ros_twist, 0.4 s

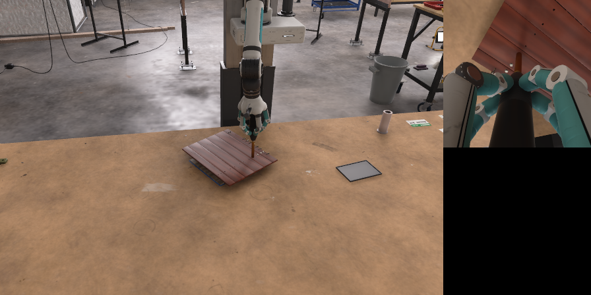R 618 -121 166, -1 8 -100, -97 -22 -1, 27, tips 0 -21 144, 18 -7 144, 13 16 144, -12 20 144, -23 -6 144. Base. Camera 1743 -397 864, -82 11 -56, 14 99 0

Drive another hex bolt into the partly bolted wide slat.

twist: {linear: {x: 0.001, y: 0.000, z: -0.001}, angular: {x: 0.00, y: 0.00, z: 0.00}}
gripper: {position: 0.012}
thumb: {thumb_x: 0.000, thumb_y: 0.000, thumb_z: 0.000}
index: {index_x: 0.000, index_y: 0.000, index_z: 0.000}
middle: {middle_x: 0.000, middle_y: 0.000, middle_z: 0.000}
ring: {ring_x: 0.000, ring_y: 0.000, ring_z: 0.000}
little: {little_x: 0.002, little_y: -0.003, little_z: -0.002}
cmd_vel: {linear: {x: 0.000, y: 0.000}, angular: {z: 0.000}}
